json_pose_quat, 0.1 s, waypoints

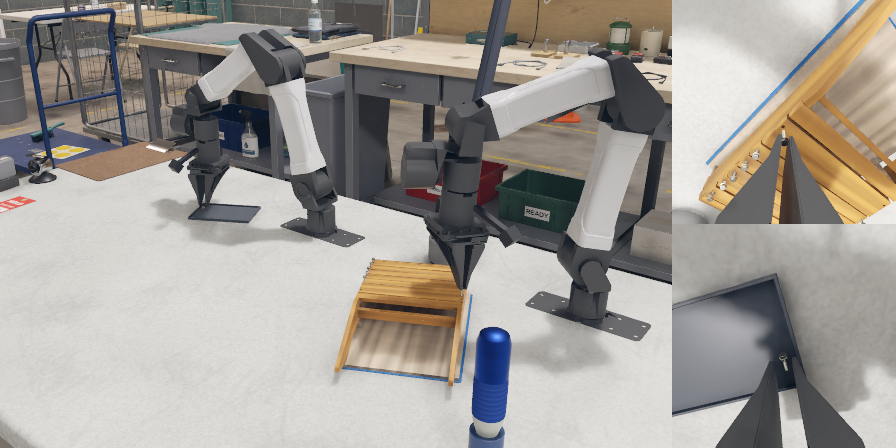R 130 -614 23, 0 -2 -100, 40 -92 2, 15. L 246 161 95, 4 -5 -100, 84 -53 6, 6. Camera 1151 657 618, -71 -59 -38, -64 77 -2
{"right": {"position": [0.130, -0.614, 0.023], "rotation": [0.012, 0.979, 0.206, -0.003], "gripper": 0.015}, "left": {"position": [0.246, 0.161, 0.095], "rotation": [0.030, 0.876, 0.482, 0.008], "gripper": 0.006}}

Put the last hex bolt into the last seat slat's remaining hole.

{"right": {"position": [0.129, -0.614, 0.020], "rotation": [0.006, 0.979, 0.205, -0.002]}, "left": {"position": [0.247, 0.160, 0.089], "rotation": [0.016, 0.876, 0.482, 0.005], "gripper": 0.002}}
